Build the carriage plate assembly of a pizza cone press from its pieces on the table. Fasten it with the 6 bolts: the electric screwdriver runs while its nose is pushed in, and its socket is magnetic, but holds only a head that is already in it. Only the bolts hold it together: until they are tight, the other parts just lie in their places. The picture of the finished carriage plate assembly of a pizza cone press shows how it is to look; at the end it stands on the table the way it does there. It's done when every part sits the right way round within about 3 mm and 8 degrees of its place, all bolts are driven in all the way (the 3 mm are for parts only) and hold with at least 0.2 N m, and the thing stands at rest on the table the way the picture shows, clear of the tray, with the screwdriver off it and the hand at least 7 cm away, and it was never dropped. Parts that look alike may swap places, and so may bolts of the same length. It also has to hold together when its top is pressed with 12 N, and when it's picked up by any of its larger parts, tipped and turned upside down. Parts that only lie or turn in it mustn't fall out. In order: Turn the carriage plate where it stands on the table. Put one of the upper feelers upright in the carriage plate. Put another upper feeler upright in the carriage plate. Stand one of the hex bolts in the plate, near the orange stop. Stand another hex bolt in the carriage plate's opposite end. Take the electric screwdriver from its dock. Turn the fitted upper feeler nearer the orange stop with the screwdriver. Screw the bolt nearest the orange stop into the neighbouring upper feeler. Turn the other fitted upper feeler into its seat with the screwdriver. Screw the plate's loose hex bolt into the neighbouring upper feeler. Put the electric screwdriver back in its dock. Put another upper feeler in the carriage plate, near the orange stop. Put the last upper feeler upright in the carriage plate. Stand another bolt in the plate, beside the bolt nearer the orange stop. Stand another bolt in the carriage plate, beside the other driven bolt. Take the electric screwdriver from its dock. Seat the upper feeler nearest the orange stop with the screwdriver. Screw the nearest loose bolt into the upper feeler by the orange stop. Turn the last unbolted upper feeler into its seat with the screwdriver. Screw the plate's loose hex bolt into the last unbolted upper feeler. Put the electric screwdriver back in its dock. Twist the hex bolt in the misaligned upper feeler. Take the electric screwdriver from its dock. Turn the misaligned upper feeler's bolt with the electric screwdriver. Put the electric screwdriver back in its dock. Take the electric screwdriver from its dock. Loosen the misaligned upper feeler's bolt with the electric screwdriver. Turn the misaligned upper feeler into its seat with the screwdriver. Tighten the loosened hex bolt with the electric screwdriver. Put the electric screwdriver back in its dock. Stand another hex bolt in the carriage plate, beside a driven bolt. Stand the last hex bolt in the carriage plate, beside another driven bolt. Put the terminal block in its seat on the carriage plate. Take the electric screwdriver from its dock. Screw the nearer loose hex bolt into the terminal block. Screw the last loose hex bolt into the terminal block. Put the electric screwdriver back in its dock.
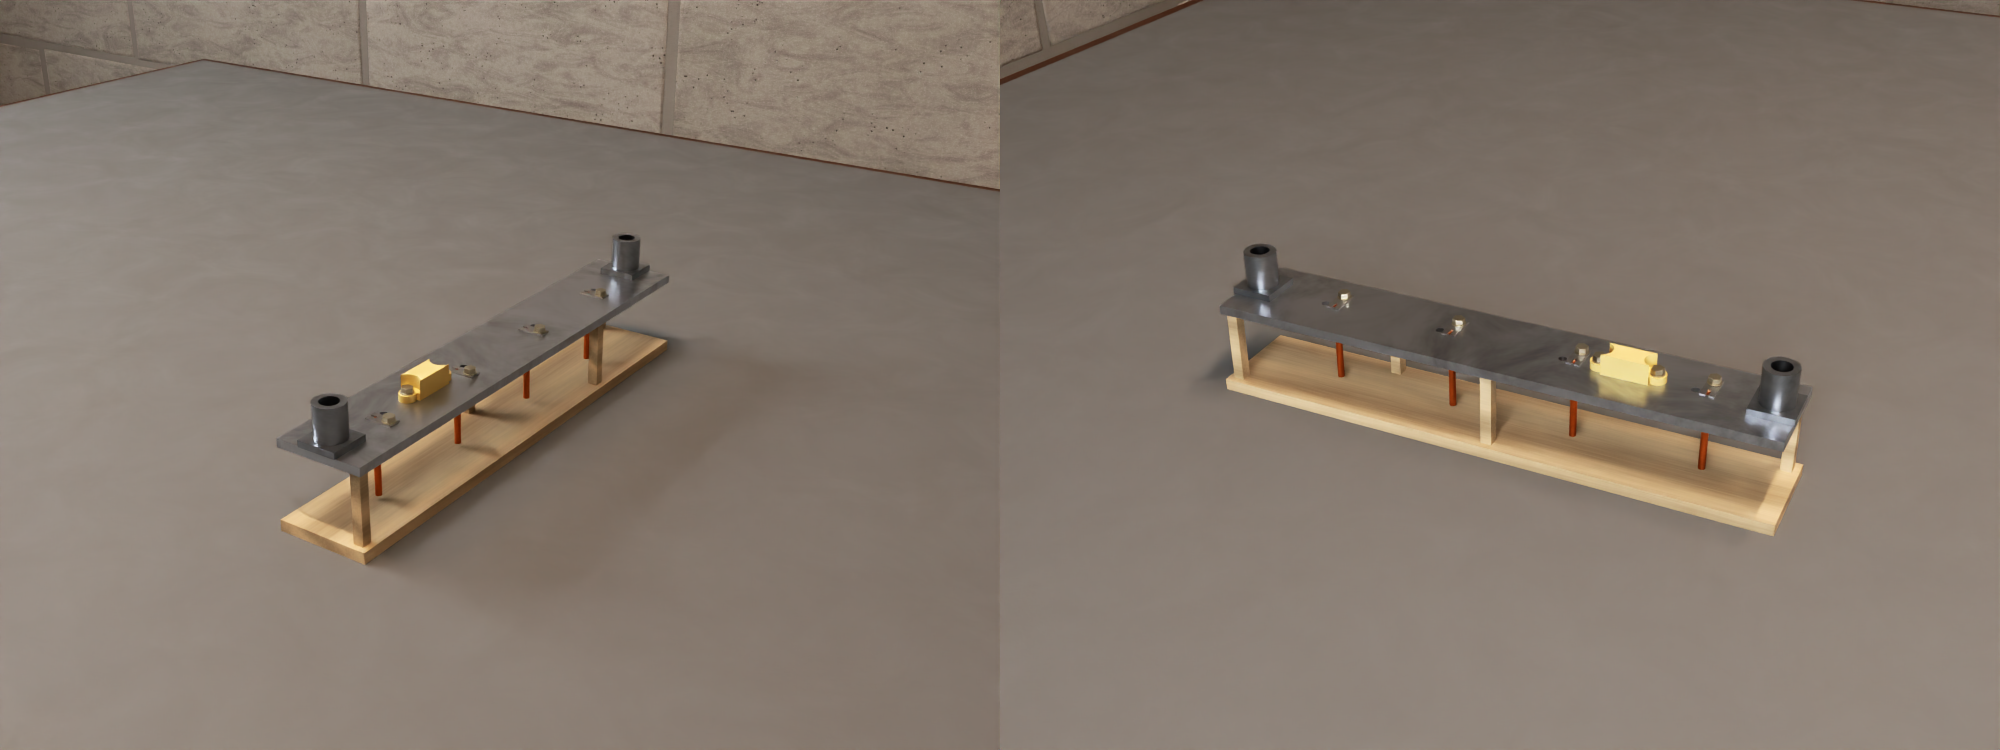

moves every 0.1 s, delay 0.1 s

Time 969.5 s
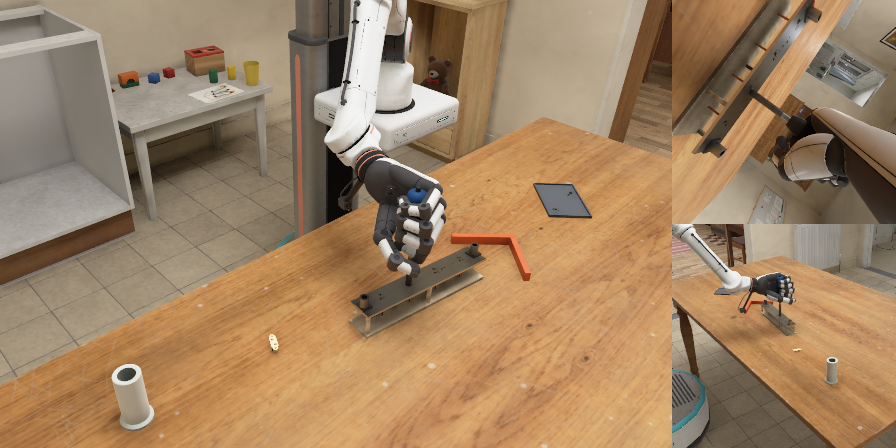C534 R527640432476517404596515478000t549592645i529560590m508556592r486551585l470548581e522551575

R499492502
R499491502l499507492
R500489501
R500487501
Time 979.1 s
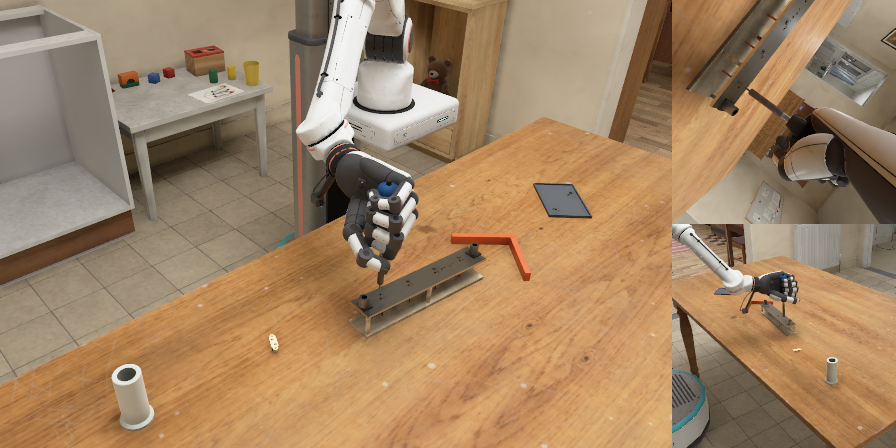C534 R514633426476514404596516478000t549592645i529560590m508556592r486551585l469549582e517553574

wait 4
Rr499509493
Ri499502497
hold
hold
Ri500502497
R500498502500500499500
R499498503498500498500
R497498505496501496500
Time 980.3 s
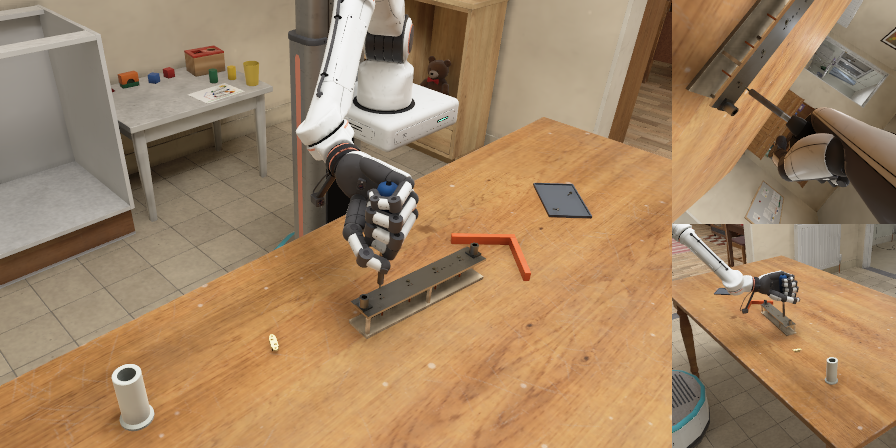C534 R514633426476514404596515478000t549592645i529560590m508556592r486551585l469549582e517553574

R495498508494501494500
R493498511491500493500i501502497
R491499512490501492500l499507491
R490500512489501491500
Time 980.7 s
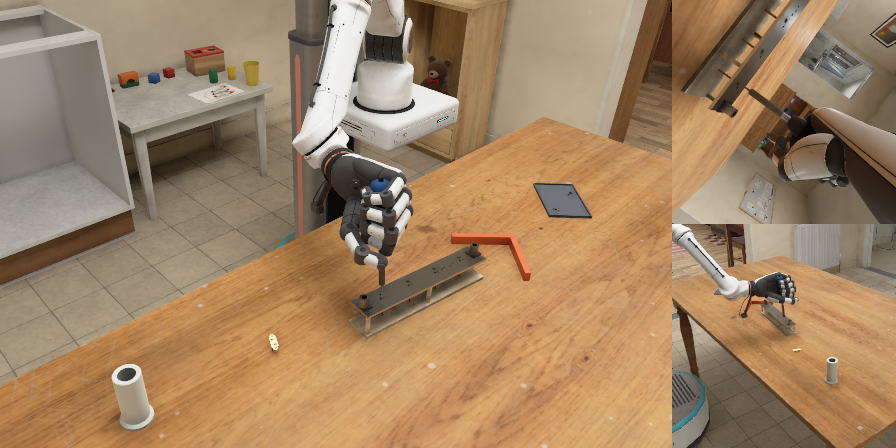C534 R513633428476508403597507476000t549592645i529560590m508556592r486551585l469549582e515555574

R491501512488501492500
R491502511490501493500
R494501509493501495500
R497500505496500498500
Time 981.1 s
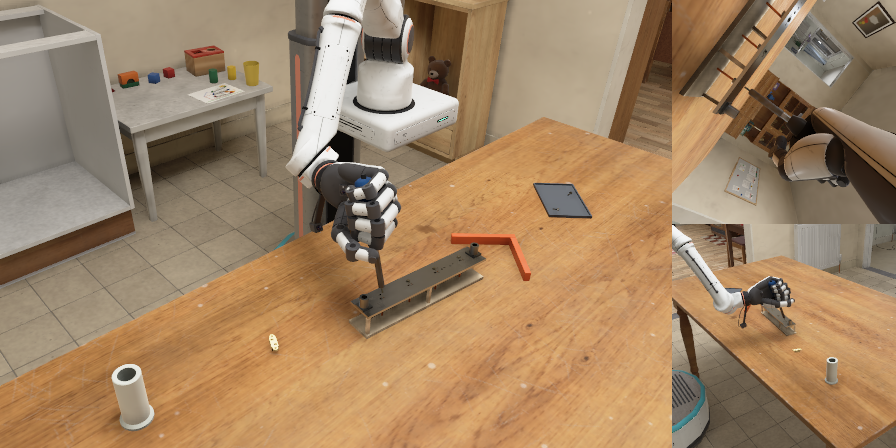C534 R508632434474494404596489475000t549592645i530560590m508556592r486551585l469549581e511559571

R499502503499500499500
R500501501i500502497
R501500500l500507491
hold
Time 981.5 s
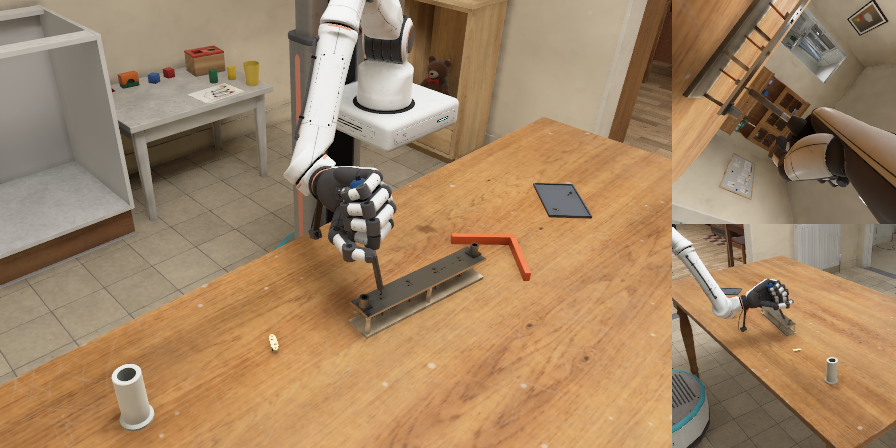C534 R507633435474491404596486475000t549592645i530560590m508556592r486551585l469549581e510561570

R500499501
hold
Rr498509492
Rl499507491
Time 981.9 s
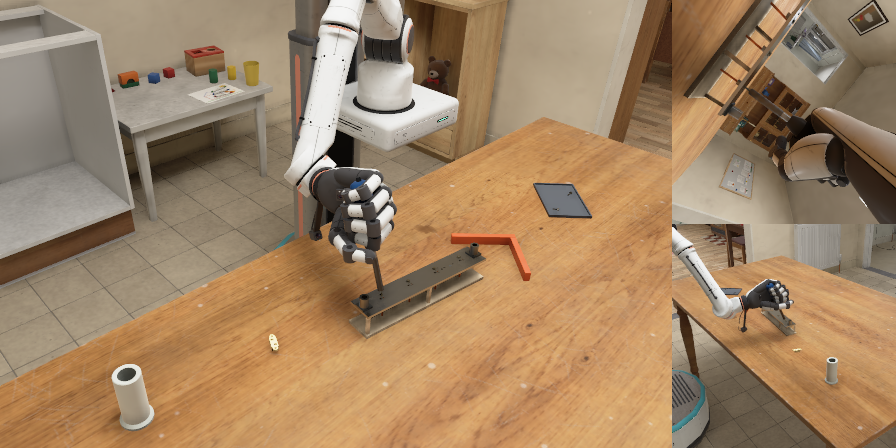C534 R507634435474491404596486475000t549592645i529560590m508556592r486551585l470549581e510562569

Ri499502497
R500499501
R499500501
R499500502
R499500502
R499500503i500501497
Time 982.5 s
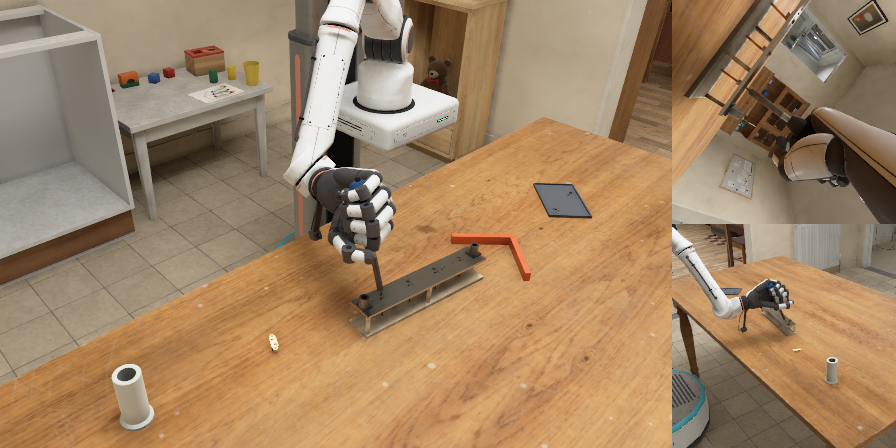C534 R507634435474491404596486475000t549592645i529560590m508556592r486551585l469549581e510562569

R499499503i501501497m499509493
R499499503500500501500
Rr499509493
R499499502
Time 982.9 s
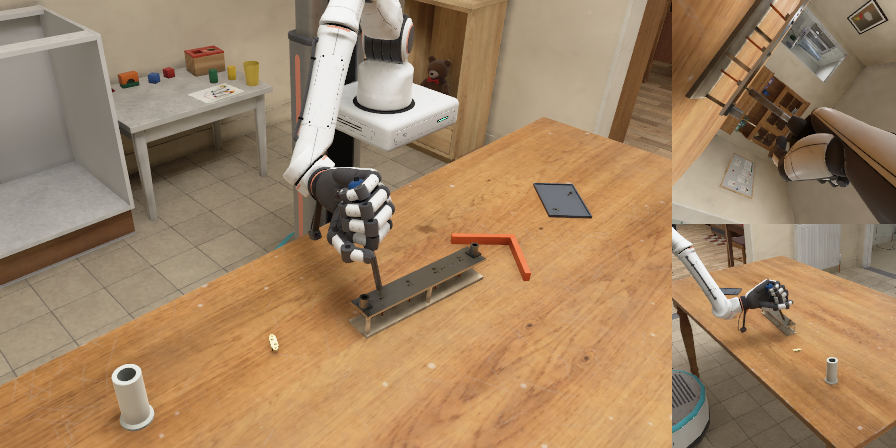C534 R506634435474491404596485475000t549592645i529559590m508556592r486551585l469548581e510562569

R499498503
R499498503
Rm500510494
R500498502
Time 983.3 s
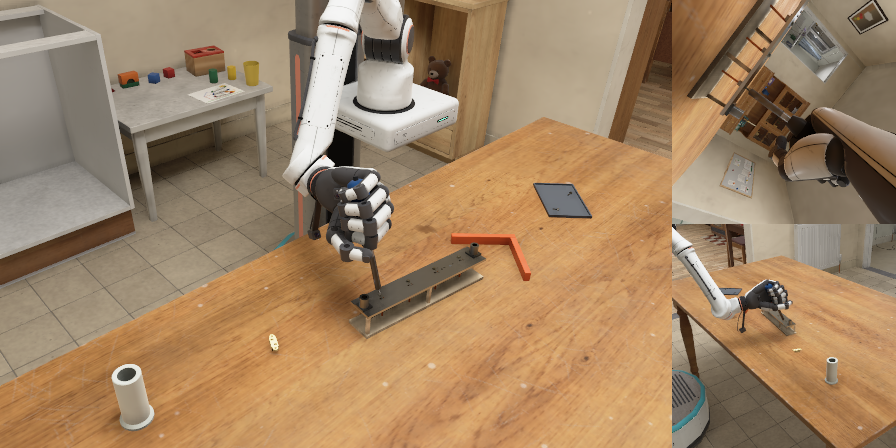C534 R506634436474491404596485475000t549592645i530559590m507556591r486551585l469548581e510561570

hold
hold
R500499501
hold
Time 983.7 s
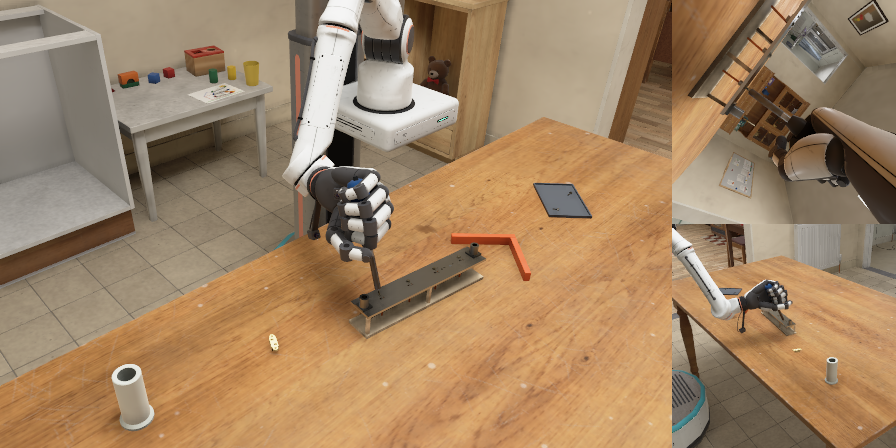C534 R506634436474491404596486475000t549592645i530559590m508556592r486551585l470548581e510561570

hold
Ri499502497
R502498499503500502500
R505498494507500504500
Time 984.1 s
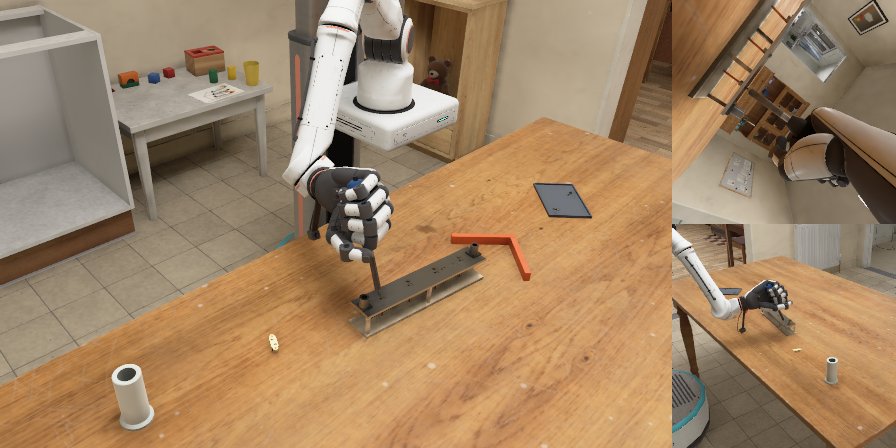C534 R506634436474491404596486475000t549592645i529559590m508556592r486551585l470548581e510562570

R507498492509499506500
R508498492509499506500m499510494
R508499493509500506500
R509499493510500506500i501502497
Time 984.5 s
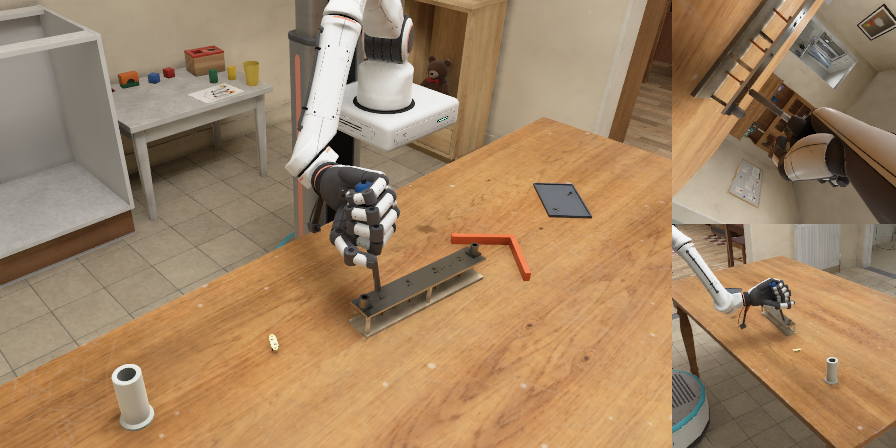C534 R508635432474498403597495474000t549592645i529560590m508556592r486551585l469548581e512559571

R508500493510499505500
R508500492510499505500
R507501492510500506500
R507501493509500506500
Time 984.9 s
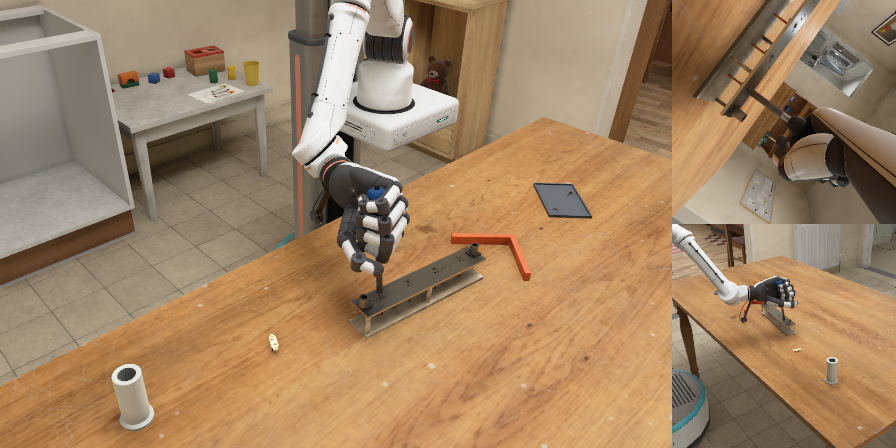C534 R512636428474508404596507475000t549592645i529560590m507556592r486551585l469548581e515556572

R505501496507500504500
R503500499m500510494
R501500501l499507492
hold
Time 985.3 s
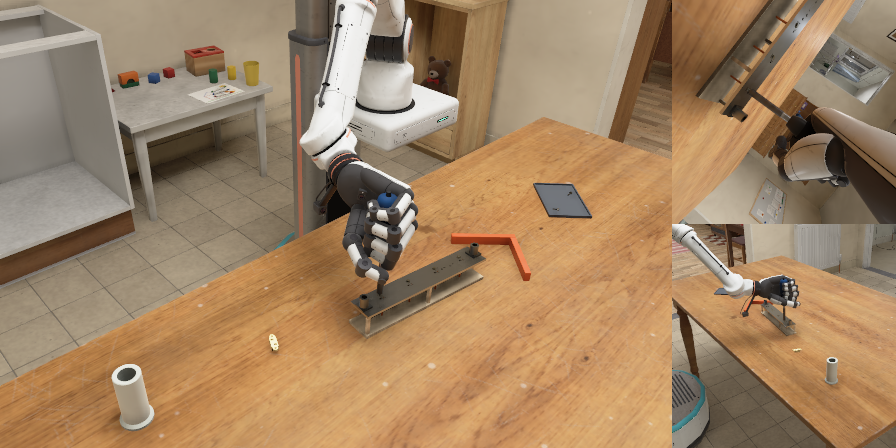C534 R514638425473514405596516475000t549592645i529560590m507556592r486551585l469548581e517555573

hold
R500499502
hold
hold
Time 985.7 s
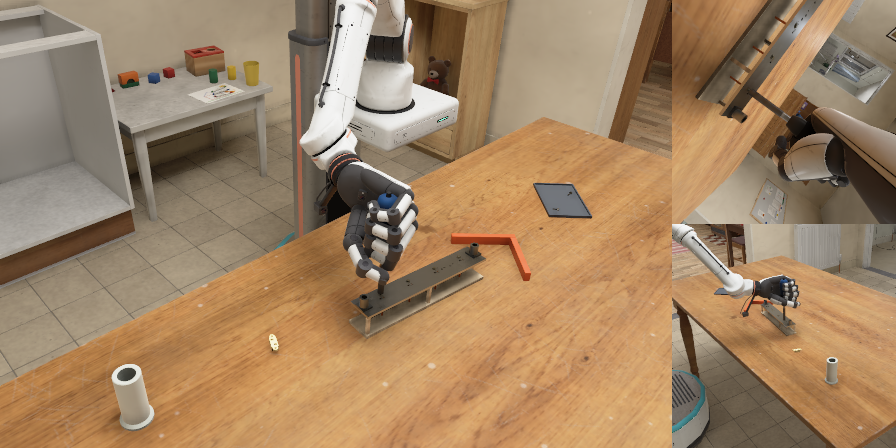C534 R514638425473515405596516475000t549592645i529560590m508556592r486551585l469549581e517555573

hold
Ri500502497
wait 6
Ri499501497
hold
hold
Rl500507491
Ri500501497
hold
hold
hold
Ri501501497
hold
Rl499507491
hold
hold
hold
hold
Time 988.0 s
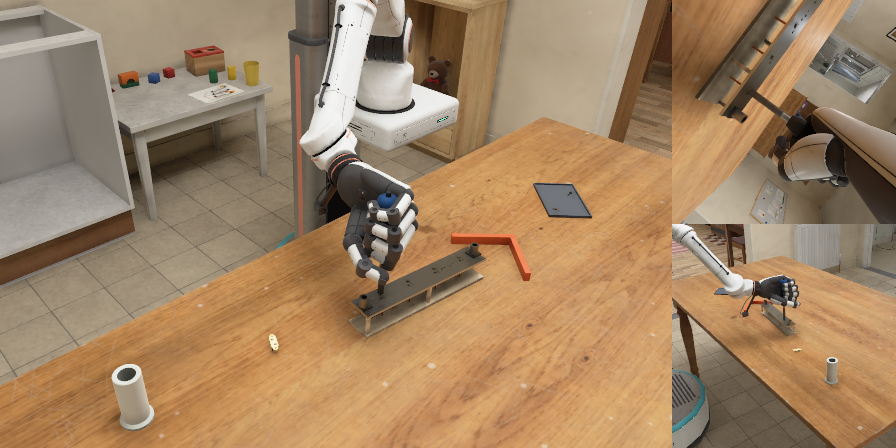C534 R514638425473515405596516475000t549592645i530559590m508556592r486551585l469548581e517555573

hold
hold
hold
Ri499502497
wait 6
Ri501502497
hold
hold
Rm500509493
hold
hold
Rl499507492
hold
hold
Rm499510494
hold
hold
Ri500501497
hold
hold
hold
hold
R500499501501499500500i499502497
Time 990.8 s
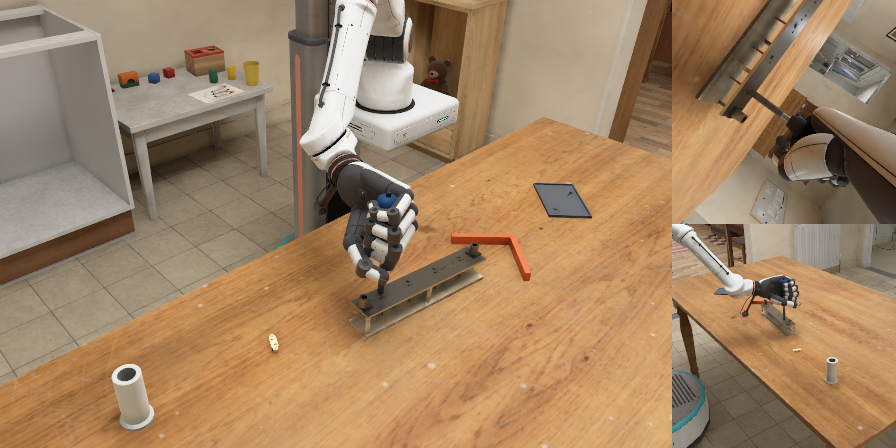C534 R514638425473515405596516475000t549592645i529559590m507556592r486551585l469549581e517555573

R501501500501498500500l500507491
R501502500501498500500r499509493
R501503501
hold
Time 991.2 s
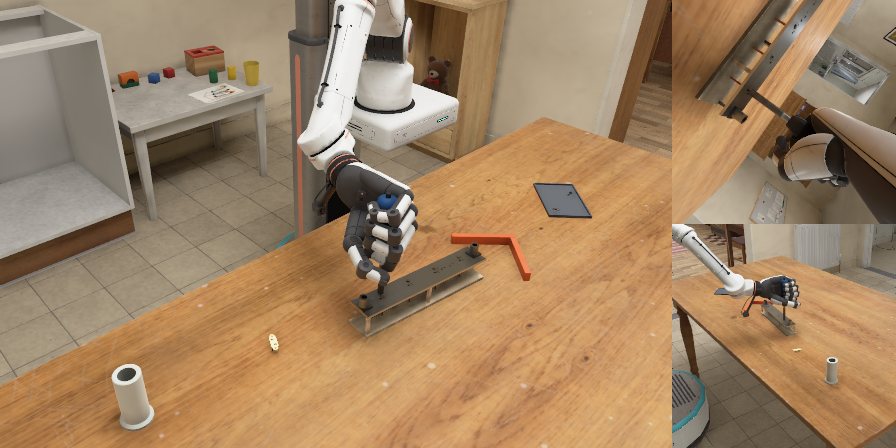C534 R514639425475516405596516477000t549592645i529560590m507556592r486551585l470549581e517556572

R500502501
R500502501i501501497m500510494
R500503501499499501500
hold
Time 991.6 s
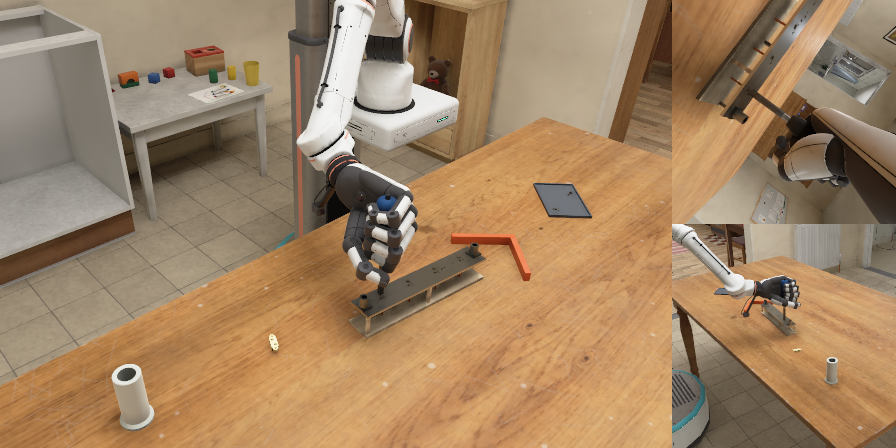C534 R514639425475517405596515478000t549592645i529560590m508556592r486551585l470549581e517556572

R500502501l499507492
hold
R500502501
hold
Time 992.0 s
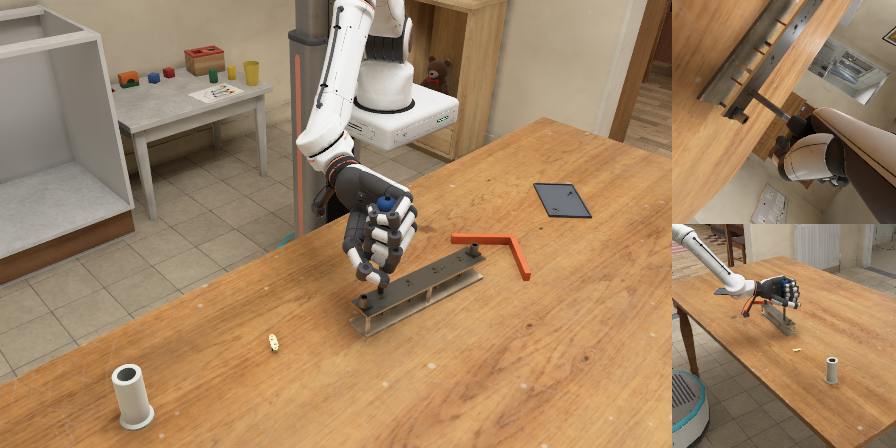C534 R514639424475517405596515478000t549592645i529559590m508556592r486551585l469549581e517556572

R500502501
hold
R500503501
hold
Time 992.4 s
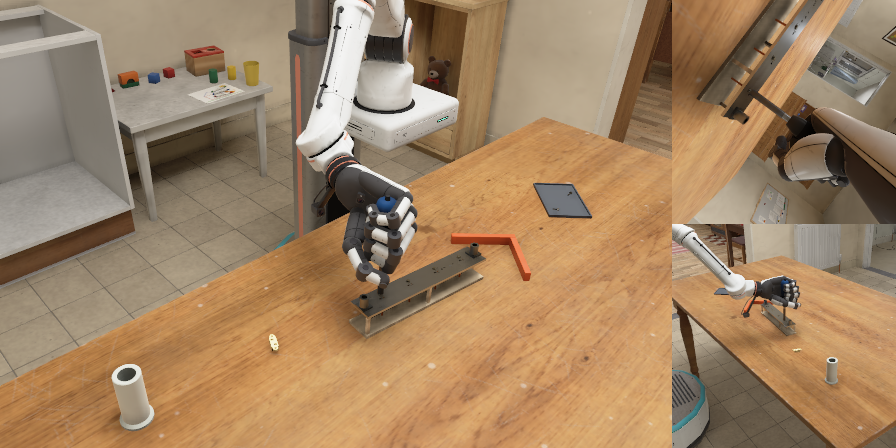C534 R514640424476517405596515478000t549592645i529559590m508556592r486551585l469549581e517556571

hold
hold
hold
Ri499502497
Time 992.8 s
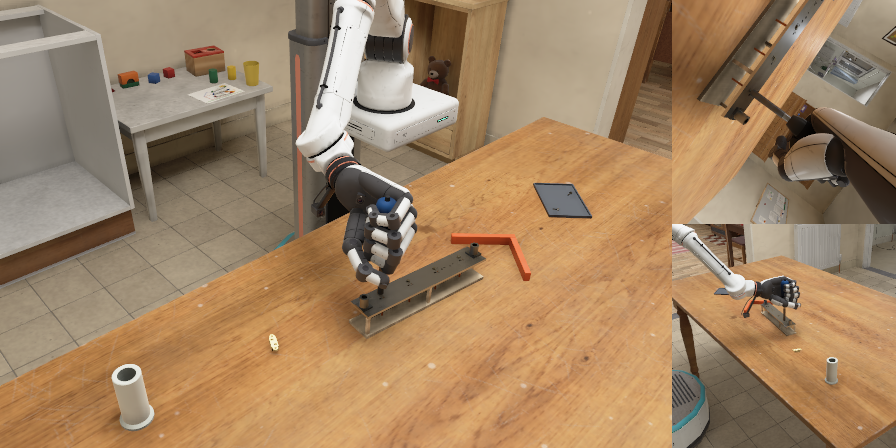C534 R514640424476517405596515478000t549592645i529559590m508556592r486551585l469549581e517557571

hold
hold
R500503502l500507491
hold
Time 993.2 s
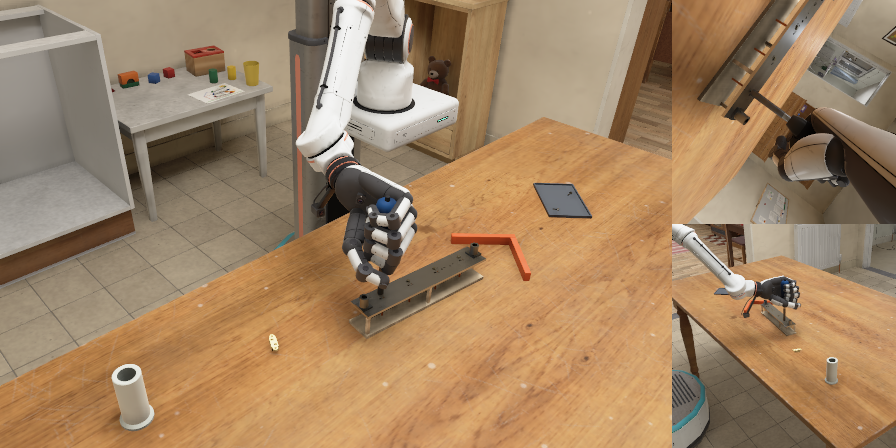C534 R514640424476517405596515478000t549592645i529560590m508556592r486551585l469549582e517557571

hold
Ri501501497
hold
hold
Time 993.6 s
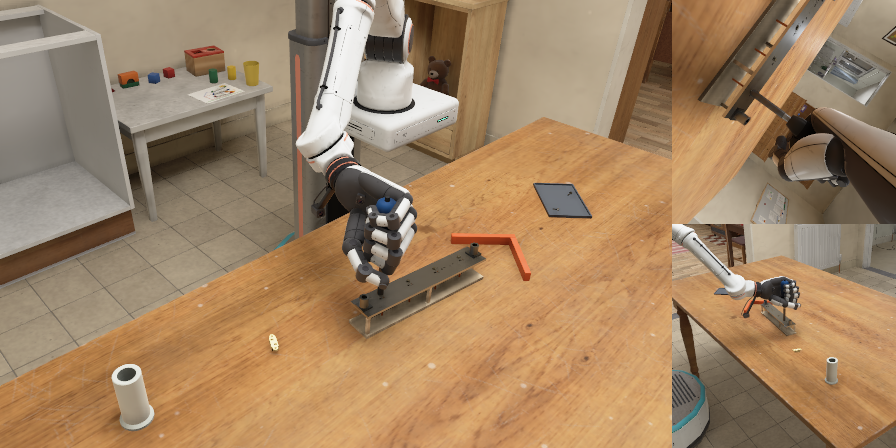C534 R514640424475517405596515478000t549592645i529560590m508556592r486551585l470549581e517557571

Rl499507491
R500503501
hold
hold
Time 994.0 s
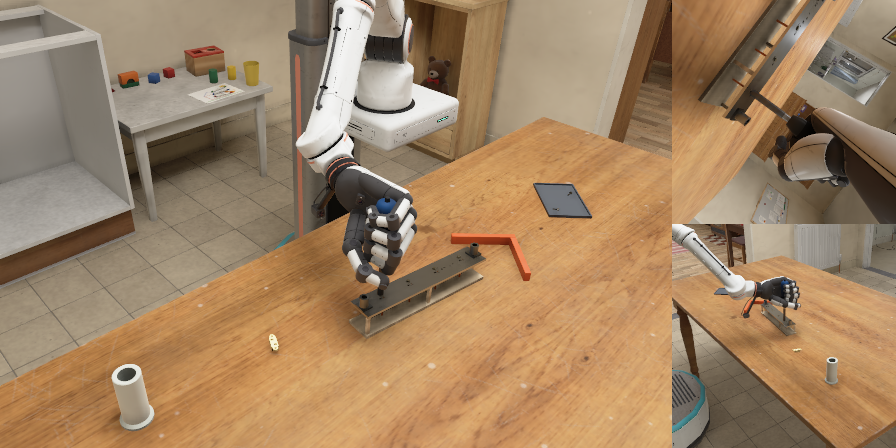C534 R514640424475517405596515478000t549592645i530560590m508556592r486551585l469549581e516557571

hold
Rm500509494
hold
hold
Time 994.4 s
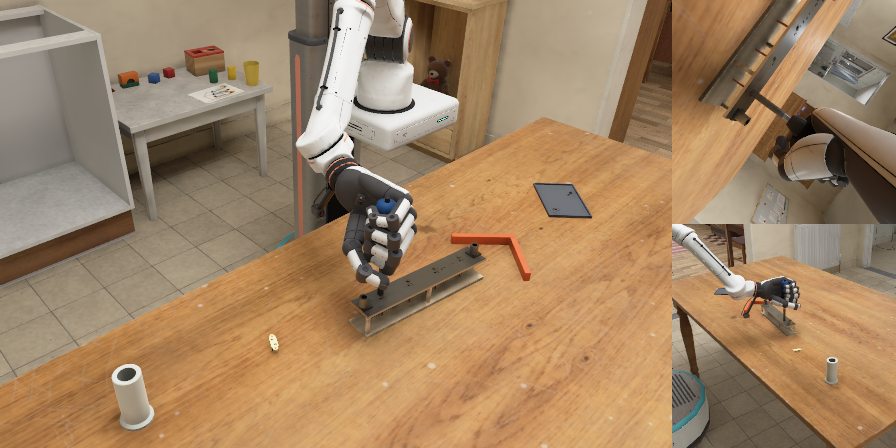C534 R514640424475517405596515478000t549592645i530560590m508556592r486551585l469549581e516557571

hold
hold
hold
Ri499502498
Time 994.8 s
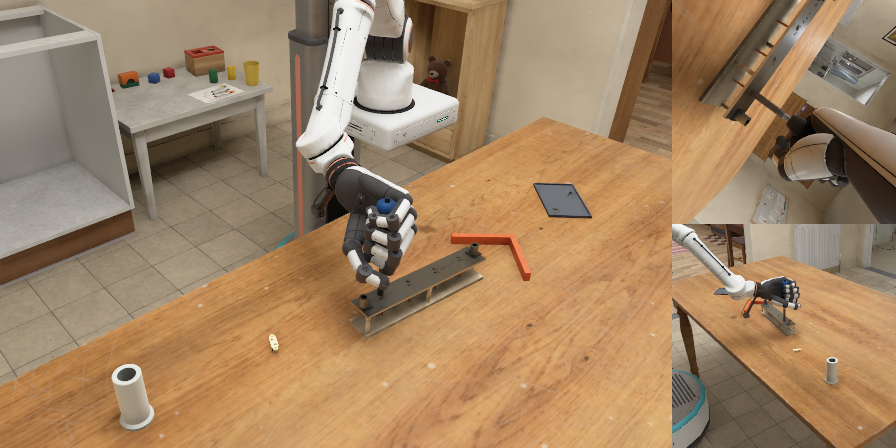C534 R514640424475517405596515478000t549592645i530559590m508556592r486551585l469548581e516557571

hold
hold
R500502501i500501497
R500503501r498509492
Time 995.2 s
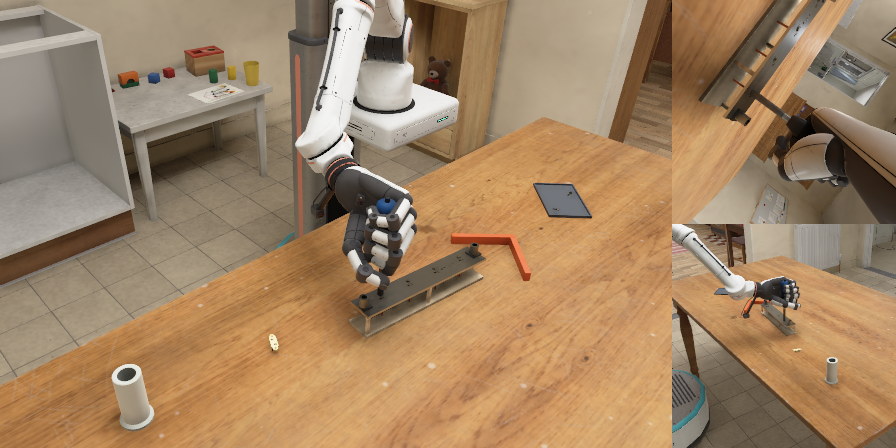C534 R514640424476517404596515479000t549592645i529560591m508556592r486551586l469549582e516557571

hold
hold
hold
Rr499509492
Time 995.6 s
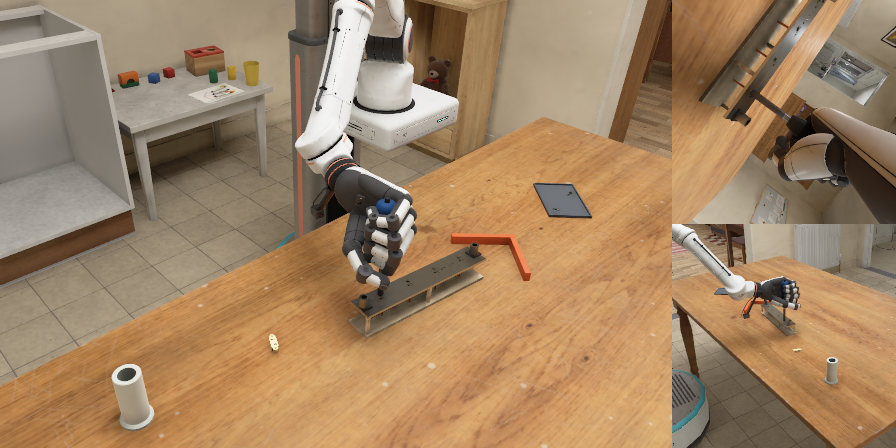C534 R514641424476517404596515479000t549592645i529560590m508556592r486551585l469549581e516557571

Ri501501497
R500503501
hold
Rm499509494
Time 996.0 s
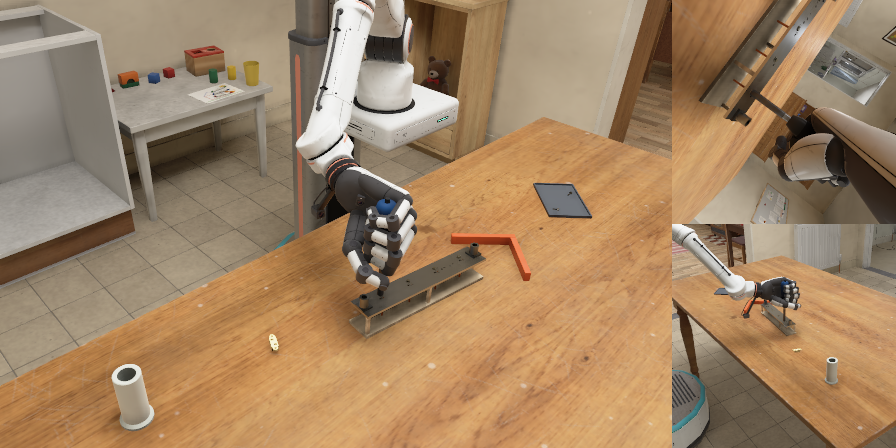C534 R514641424476517405596515478000t549592645i530559590m508556592r486551585l469548581e516557571

hold
hold
hold
hold
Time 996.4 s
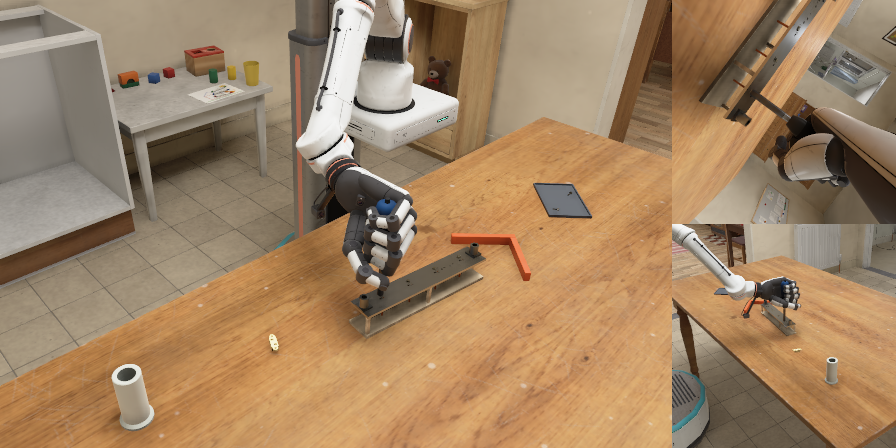C534 R514641424476518405596515478000t549592645i530559590m507556591r486551585l469548581e516557571

Ri500501497r499509493
hold
hold
Rl500507491
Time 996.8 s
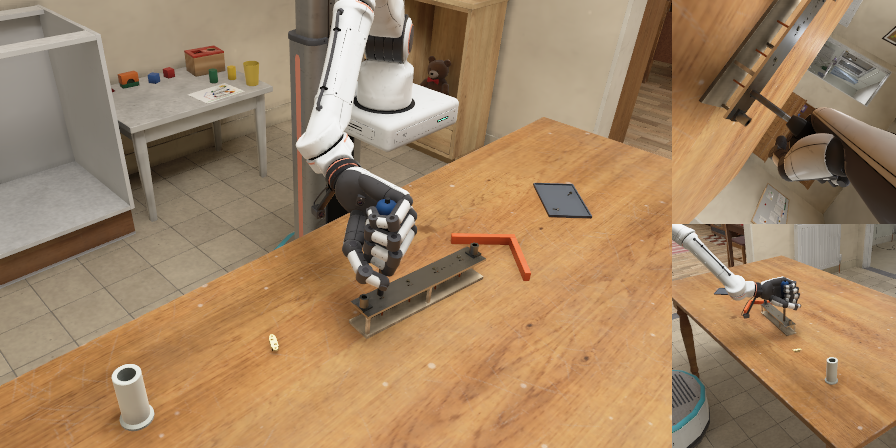C534 R514641424475518405596515478000t549592645i530559590m507556591r486551585l469548581e516557571

Ri499501498
hold
R501501502
R501500502498500501500
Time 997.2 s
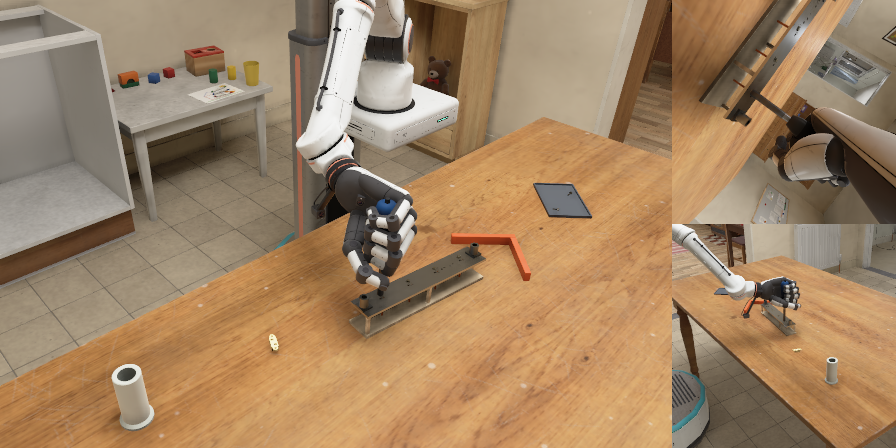C534 R514641424475518405596515478000t549592645i529559590m507556591r486551585l469548581e516557571

R501500502i500502497m500510494
R501499503
R502498504499500501500
R502497503
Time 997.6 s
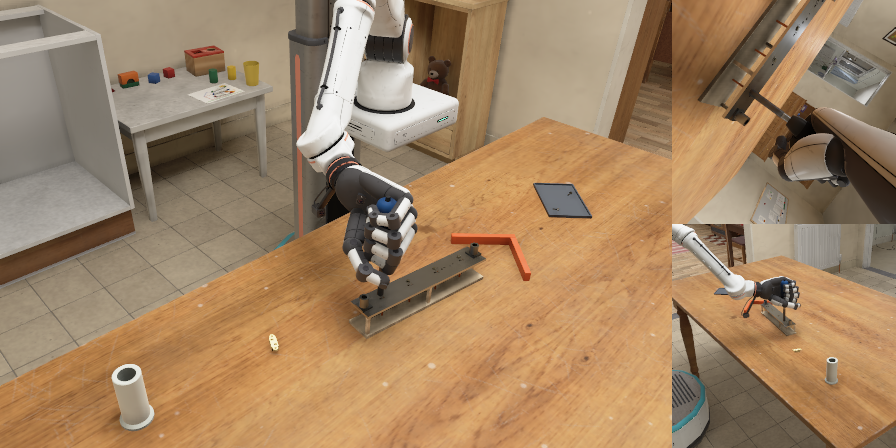C534 R514640425475517405596516478000t549592645i529560590m508556592r486551585l470548581e517556571

R502496503l499507492
R501495503i501501497
R501493502
R500492502
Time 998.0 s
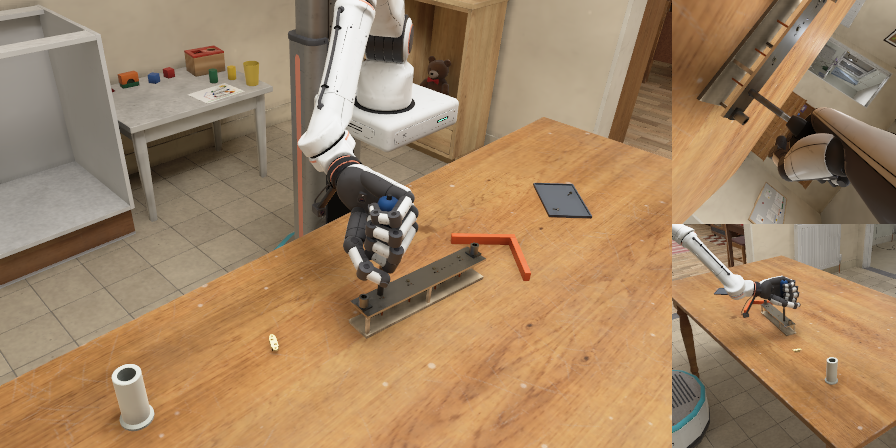C534 R514639425475515404596516478000t549592645i529559590m508556592r486551585l469548581e517556572

R500494502
Ri500502497
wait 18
Ri499502498l500507491
hold
hold
hold
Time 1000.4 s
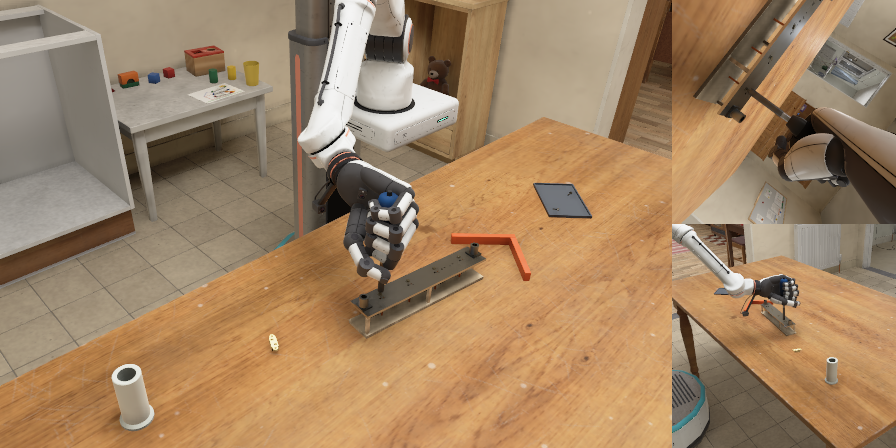C534 R514638425475516404596516478000t549592645i529560590m508556592r486551585l469549581e517555573

Ri500501497
hold
hold
Ri501501497l499507492
hold
hold
Rr498509494
hold
hold
hold
Rr499509493
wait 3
Ri499501497
hold
Rl500507491
Rr499509492
hold
hold
Rl499507491
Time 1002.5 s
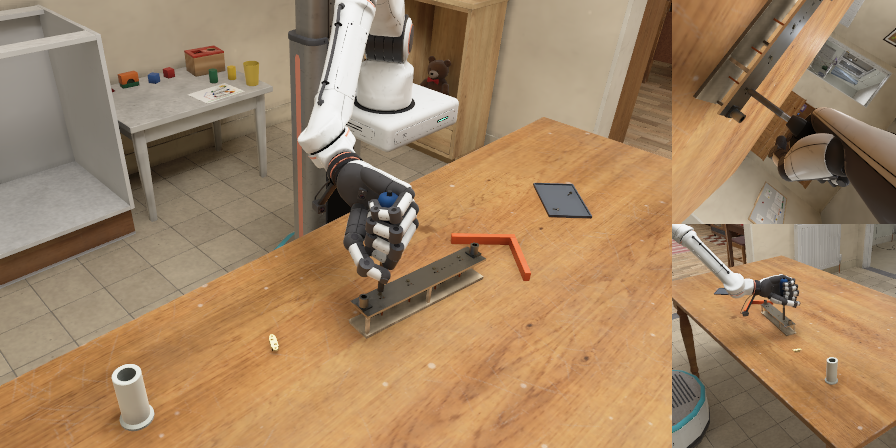C534 R514638425475516404596516478000t549592645i529560590m508556592r486551585l469549581e517555573

Ri500502497
hold
hold
Ri501501497
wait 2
R501496501
R502494502
R509492508501500499500
R519493517
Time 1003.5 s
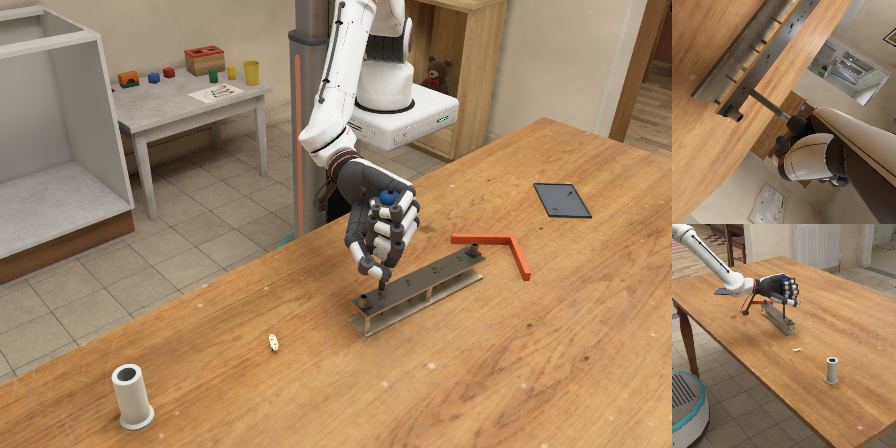C534 R515637425475516404596516478000t549592645i530559590m508556592r486551585l469549581e517554573

R528492524r498509493
R535493527
R537493527500501500500i500502497
R535494525
